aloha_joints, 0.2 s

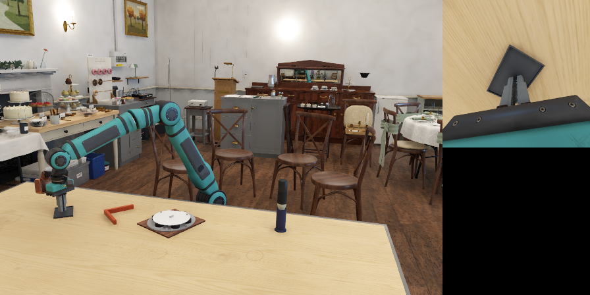R joints 62 24 87 0 69 65, 443 -721 22, 0 1 -100, 80 -60 0, 6. Base. Camera 2099 -322 671, -96 17 -23, 18 98 2
[1.084, 0.419, 1.517, 0.000, 1.202, 1.134, 0.06, 0.000, 0.000, 0.000]

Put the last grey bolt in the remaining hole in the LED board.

[1.084, 0.422, 1.523, 0.000, 1.194, 1.142, 0.06, 0.000, 0.000, 0.000]
